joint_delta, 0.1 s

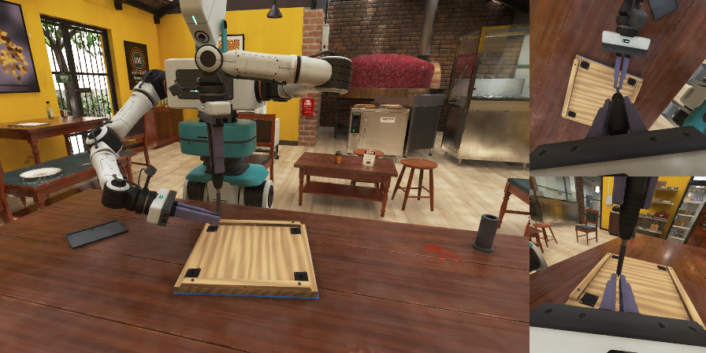R joints 53 13 -77 62 -48 62 -95, 409 135 79, -36 87 -33, 92 38 0, 8. L joints 96 39 -86 112 -82 97 23, 404 147 229, -1 2 -100, -77 -64 0, 30. Torso joints 361. Base. Camera 1078 443 440, -92 -23 -31, -24 97 1

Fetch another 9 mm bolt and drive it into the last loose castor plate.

R500500500500500500500501 L500500501500501500500470
